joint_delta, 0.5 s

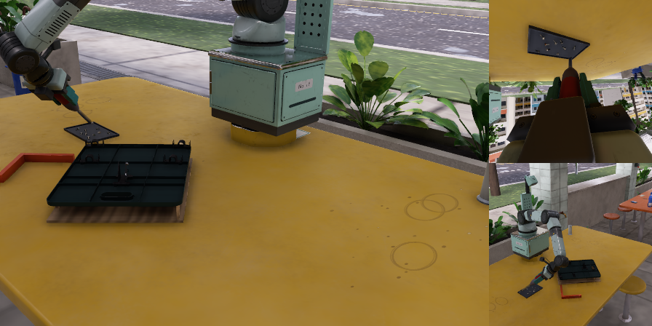R joints 15 70 -17 68 -22 74 -46, 409 -355 115, -64 -36 -68, 53 -84 -5, 35. Camera 1030 854 479, -69 -61 -39, -67 74 2

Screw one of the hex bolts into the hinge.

R401566452509452503547490
